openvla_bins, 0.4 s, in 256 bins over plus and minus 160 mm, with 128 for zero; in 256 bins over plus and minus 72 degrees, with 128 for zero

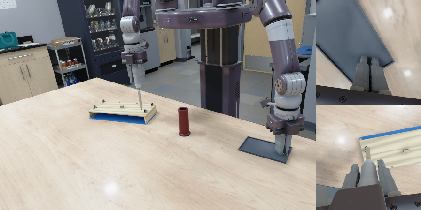R -88 -108 1018, 9 92 37, -92 -6 38, 36. L 403 143 775, 10 91 39, 99 -15 9, 7. Base. Camera 487, -10 -92 -39

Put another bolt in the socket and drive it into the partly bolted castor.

128 128 128 128 128 128 0 128 128 129 128 128 128 12 128 128 128
